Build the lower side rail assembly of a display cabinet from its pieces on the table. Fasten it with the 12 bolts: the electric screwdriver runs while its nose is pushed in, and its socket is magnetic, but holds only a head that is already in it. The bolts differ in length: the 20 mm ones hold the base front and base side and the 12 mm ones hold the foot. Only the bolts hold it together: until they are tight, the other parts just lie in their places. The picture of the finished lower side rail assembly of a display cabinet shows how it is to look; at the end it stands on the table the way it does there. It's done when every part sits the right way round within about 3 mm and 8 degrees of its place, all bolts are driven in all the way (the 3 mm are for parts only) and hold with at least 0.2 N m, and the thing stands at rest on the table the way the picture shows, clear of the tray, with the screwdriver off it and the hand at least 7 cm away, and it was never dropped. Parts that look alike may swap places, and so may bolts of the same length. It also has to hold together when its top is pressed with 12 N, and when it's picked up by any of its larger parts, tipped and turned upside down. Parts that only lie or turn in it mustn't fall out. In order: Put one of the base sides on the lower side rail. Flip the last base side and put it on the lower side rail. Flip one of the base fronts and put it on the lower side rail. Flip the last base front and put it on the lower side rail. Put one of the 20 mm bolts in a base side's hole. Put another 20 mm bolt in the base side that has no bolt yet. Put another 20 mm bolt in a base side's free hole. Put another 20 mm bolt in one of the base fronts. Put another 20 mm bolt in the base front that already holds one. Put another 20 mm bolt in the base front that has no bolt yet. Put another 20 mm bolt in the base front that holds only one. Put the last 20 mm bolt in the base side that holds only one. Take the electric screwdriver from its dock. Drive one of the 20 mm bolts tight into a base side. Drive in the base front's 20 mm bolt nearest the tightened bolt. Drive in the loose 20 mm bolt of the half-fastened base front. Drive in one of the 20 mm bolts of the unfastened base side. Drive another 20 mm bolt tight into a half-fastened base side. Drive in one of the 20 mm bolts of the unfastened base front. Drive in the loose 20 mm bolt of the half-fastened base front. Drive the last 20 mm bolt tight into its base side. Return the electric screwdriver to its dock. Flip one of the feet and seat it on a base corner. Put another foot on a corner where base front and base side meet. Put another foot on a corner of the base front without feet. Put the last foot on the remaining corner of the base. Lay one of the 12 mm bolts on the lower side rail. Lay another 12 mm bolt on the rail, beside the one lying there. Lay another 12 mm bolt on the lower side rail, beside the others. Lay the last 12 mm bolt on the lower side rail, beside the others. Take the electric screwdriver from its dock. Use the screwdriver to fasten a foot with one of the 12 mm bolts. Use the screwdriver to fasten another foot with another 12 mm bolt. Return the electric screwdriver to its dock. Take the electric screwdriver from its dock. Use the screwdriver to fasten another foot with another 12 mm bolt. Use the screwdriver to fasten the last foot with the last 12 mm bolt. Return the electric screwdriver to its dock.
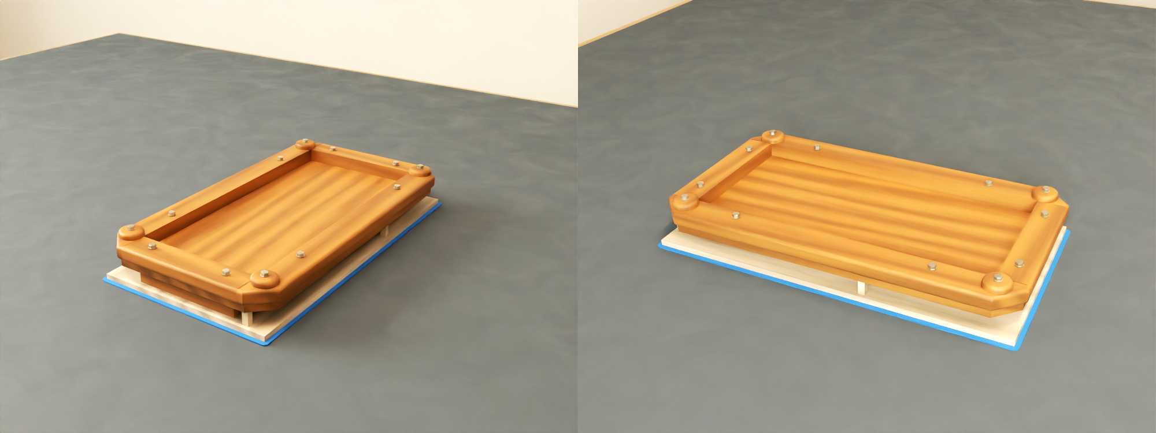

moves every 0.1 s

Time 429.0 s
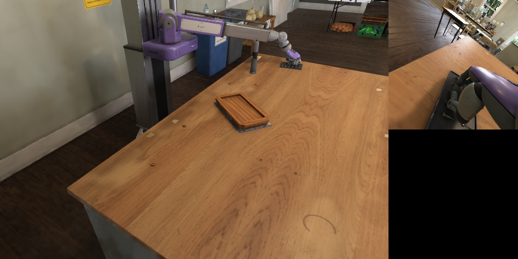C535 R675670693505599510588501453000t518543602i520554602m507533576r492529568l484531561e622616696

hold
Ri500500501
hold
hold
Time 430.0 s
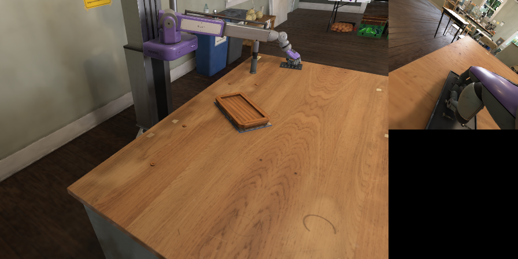C535 R675670693505599510588501453000t518543602i520554602m507533576r492529568l484531561e622615696

R498483497t500503498i500499500
R492473487500502498500t500503498i500498499
R485467475500503497500t500504498i501497498m500500498r500500498l500501500
R480465466500504497500i501496498m500500497r500500496l500500499
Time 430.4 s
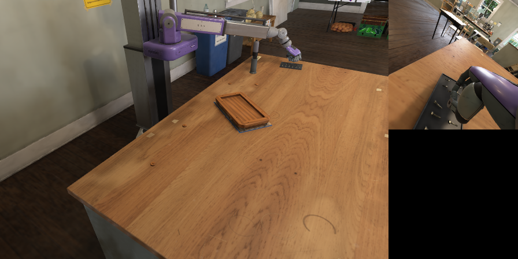C535 R673661688507599510587499451000t518543602i520555603m507533575r492529568l484531560e618608692

R478465461499504496500m500500496l500500498
R477467461497503496500m500500497r500500496
R477467459496503497500m500500497l501500498
R478469459494502497500t500505497
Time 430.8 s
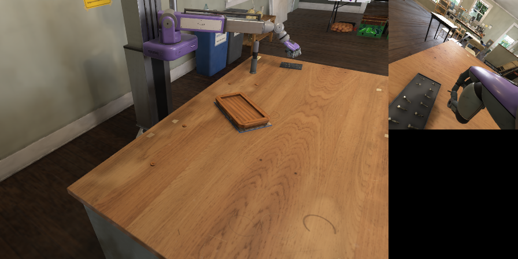C535 R664647672512599506585493447000t518543602i520554603m507533571r492529564l483531558e607598681

R477470458493501497500
R476472458493501498500
R476475458493502499500t501504497
R475479455492502500500
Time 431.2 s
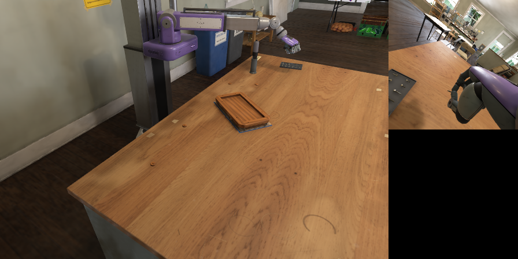C535 R655636654516599497583485447000t517543602i520554603m507533570r492529564l483531557e597590670

R475484454491502500500
R474489452491502501500
R474494452492502503500
R473498452492502504500
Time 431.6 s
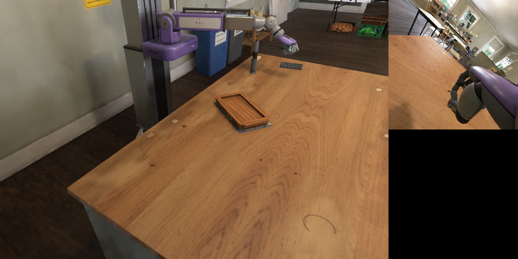C535 R645631635514598485582480447000t518543602i520554603m507533570r492529564l483531557e588587658

R473499451492503504500
R473499452492503504500
R474498452492503504500
R474499452492503504500
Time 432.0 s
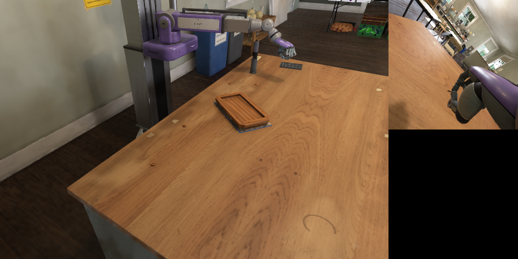C535 R634631614508596474581479446000t518543602i520554603m507533570r492529564l483531557e581588646

R475499451492503505500
R475500451492504505500
R474500451492504506500
R474500452493503506500
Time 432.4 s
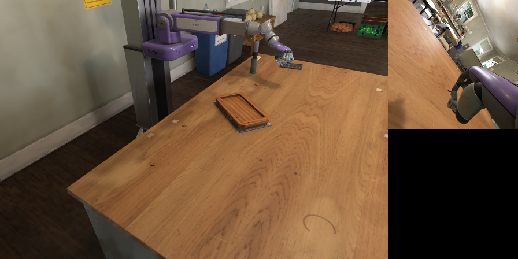C535 R624631594500593464580479444000t518543602i520554603m507533570r492529564l483531557e576589634

R474499452493503506500
R474499453493504506500
R474500453493504506500
R474500452494503507500
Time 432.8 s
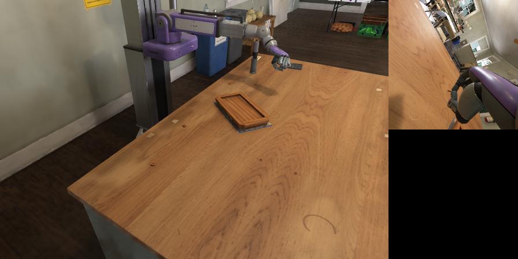C535 R613631574490589455579480443000t518543602i520554603m507533570r492529564l483531557e572590622

R474500451494503507500
R475501451494503507500
R475503451494504507500
R475506451495504508500
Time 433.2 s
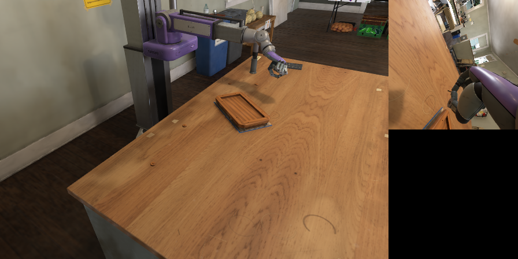C535 R603632553479584449579484440000t518543602i520554603m507533570r492529564l483531557e568591607

R476509452495503509500
R476513453496502509500
R476516454497503509500t501504498
R476519454498503509500
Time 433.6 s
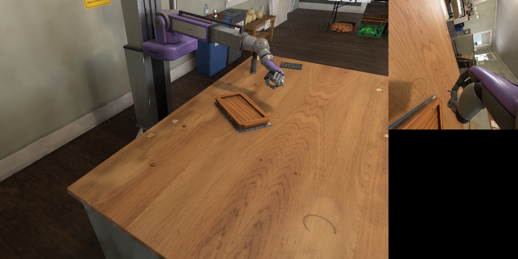C535 R594636536468578446578490439000t518543602i520554603m507533570r492529564l483531557e566597592

R476520454498503509500
R476521455498503507500i500496497
R477521456499504505500
R478519458500505504500
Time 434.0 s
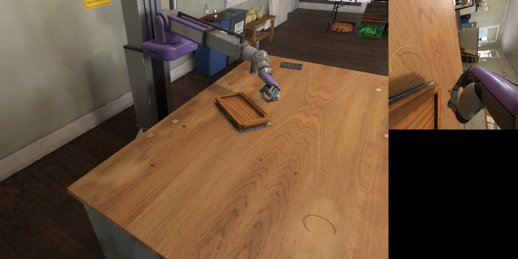C535 R583646515456573447575498434000t518543603i520554603m507533570r492529564l483531557e564604575

R480518461501505503500
R486516474501504501500
R493515487
R497509496
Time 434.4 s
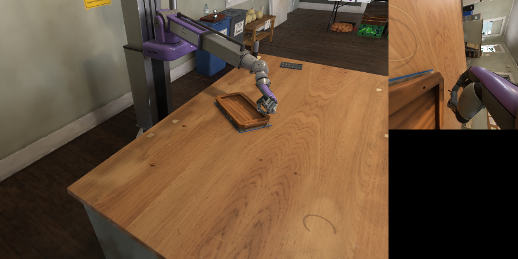C535 R577654503451572451572501430000t518543603i520554603m507533570r492529564l483531557e563610564

hold
hold
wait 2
Ri501497498
hold
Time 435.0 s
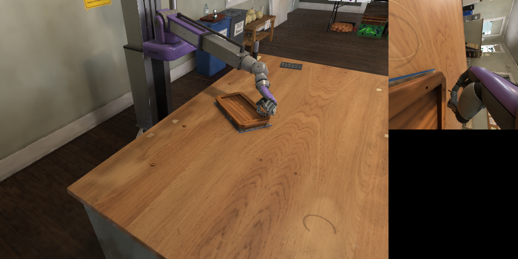C535 R577655503452572450572500430000t518543603i520554603m507533570r492529564l483531557e563611564

hold
Rt501504497
hold
hold
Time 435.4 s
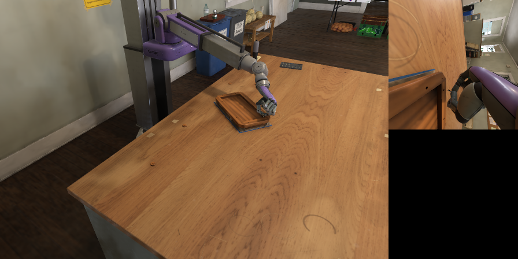C535 R577655503452572450572500430000t518543603i520554603m507533570r492529564l483531557e563611564

hold
hold
hold
hold
hold
hold
hold
hold
Rt501505497
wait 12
R499499501499500501500t500503498
R500500501495500505500t500502499
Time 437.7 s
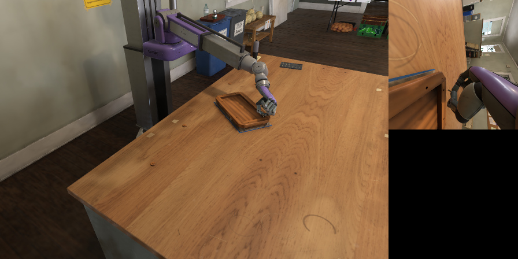C535 R577655503451572450572500430000t518543603i520554603m507533570r492529564l483531557e563612564

R500500502491500509500t500501499i500498498m500500501l500500502
R501501502488501511500i500498499m500500503r499500501l500500503
R501501502487501512500i500499499m500500504r499500502l500500504
R501501502488500512500t500501500m500500504r499500503
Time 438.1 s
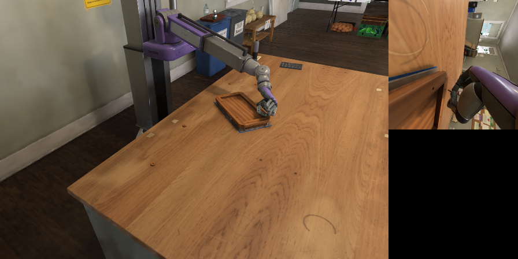C535 R577655503442556441571500430000t518543603i520554602m507533573r492529566l483531559e568618569

R500500502489500511500m500501504r500500502l501501504
R500502502491500508500m500501503r500500502
R500503502494500505500m500501503
Rr500500501l500500502
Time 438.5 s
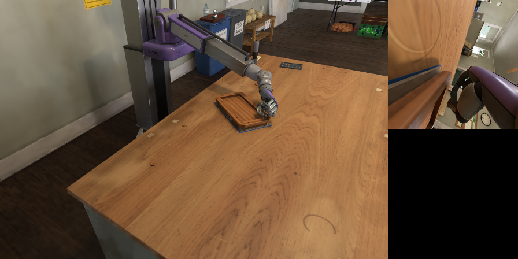C535 R577655503436542435571500430000t518543603i520554602m507534576r492529569l483531562e571625572

R499500500t499500500m500500502l500500502
Rr500500501l500500502
hold
Ri500499500m500500501
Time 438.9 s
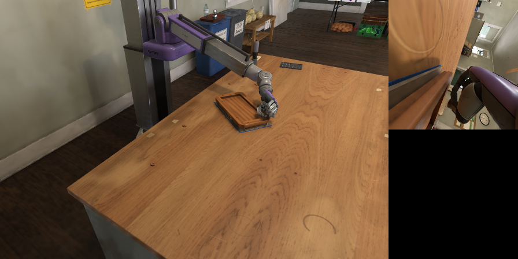C535 R577656503436540435571500430000t517543603i520554602m507534579r492529571l483531563e571625572

Rt501500500
hold
hold
R499500500l500500501
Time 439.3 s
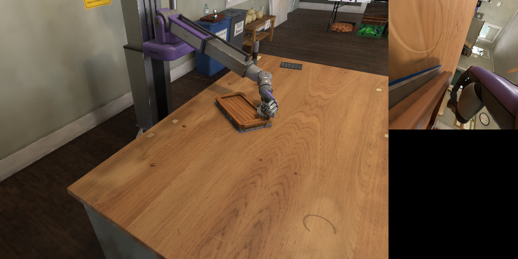C535 R577656503436540435571500430000t518543603i520554603m507534579r492529571l483531564e571625572

hold
R498501500
hold
R499501500
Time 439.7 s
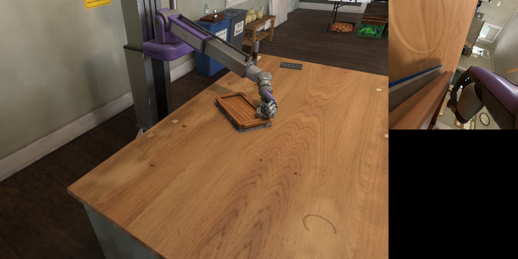C535 R577656503436540435571500430000t518543603i520554603m507534579r492529571l482531564e571626572

hold
R499500501
hold
hold
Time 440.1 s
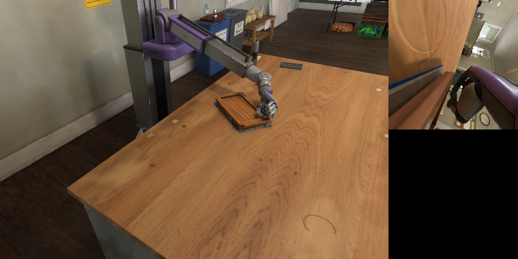C535 R577657503436540435571500430000t518543603i520554603m507534579r492529571l482531564e571626572

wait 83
R499500500
hold
Ri500501500
Rt500499500
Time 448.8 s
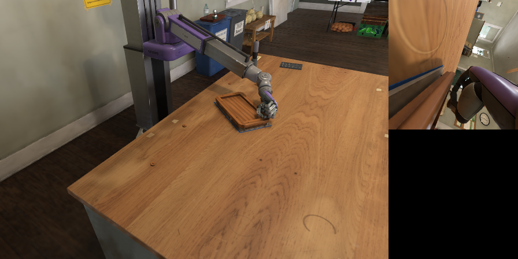C535 R577657503436540435571500430000t518543603i520554603m507534579r492529571l482531564e571627572

Rt500498500
Rt500494500i499505501m500501503r500501503l500501502
Rm500502505r500501505l500501504
Rm499502506r499501505l500501505
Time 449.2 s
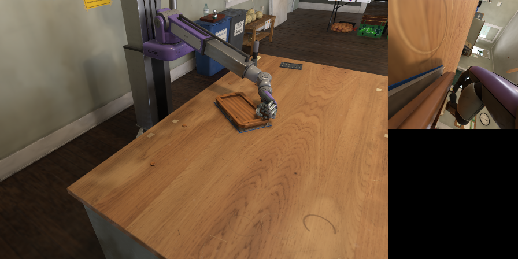C535 R577657503436540435571500430000t518537603i519559604m507535583r492530575l482532567e571627572

Rr499501504l500501504
Rt499497501i499503501
Rm500501501l500500502
R500499501m500501501l500500501
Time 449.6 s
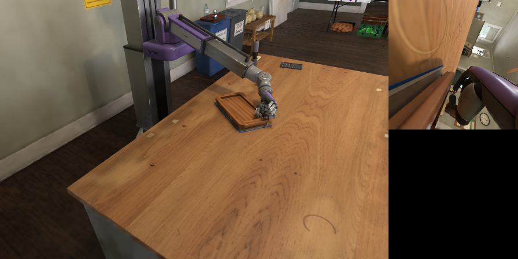C535 R577657503436540435571500430000t517535604i518561604m506536586r491531578l482532570e571627572

Rt500499500
R500498501
R500496501
R502494503
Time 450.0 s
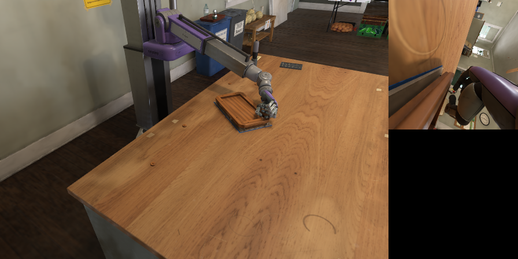C535 R577656504436540435571500430000t517534604i518562605m506537586r491531578l482532570e571626572

R503491505
R503482506
R502474510501499499500
R505471525504496494500
